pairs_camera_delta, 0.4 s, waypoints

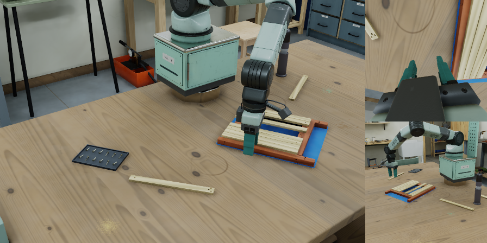R 197 69 1259, 0 86 50, 33 -47 81, 50. Camera 778, 0 -87 -50

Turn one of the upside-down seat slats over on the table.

position x=-117 y=+76 z=-72 rotation rx=-0.2 ry=-4.1 rz=-2.4
